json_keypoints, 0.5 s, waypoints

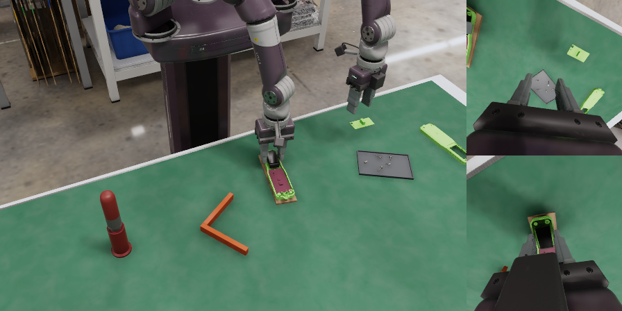R 394 3 798, -1 1 -100, 23 97 1, 38. L 423 250 916, 0 0 -100, -17 99 0, 47. Base. Camera 1166 -502 1682, -64 32 -69, 44 90 1
{"right": {"points": [394.9, 2.4, 917.7, 387.0, -24.6, 797.6, 400.4, 31.3, 797.9]}, "left": {"points": [422.6, 250.6, 1035.7, 417.3, 283.6, 915.6, 428.8, 217.2, 915.8]}, "base": [0.0, 0.0, 0.000]}

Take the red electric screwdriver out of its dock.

{"right": {"points": [395.0, 2.9, 961.5, 385.3, -30.9, 841.3, 402.0, 38.6, 841.7]}, "base": [0.0, 0.1, 0.000]}
